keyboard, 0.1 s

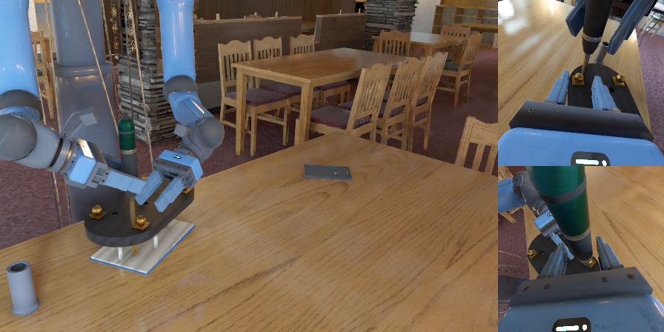R -214 362 797, 75 50 43, 46 7 -88, 56. L -188 428 834, -47 42 -78, -86 -1 51, 44. Base. Camera 573, 1 38 92, 100 -3 0

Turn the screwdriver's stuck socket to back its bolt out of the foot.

L> x1
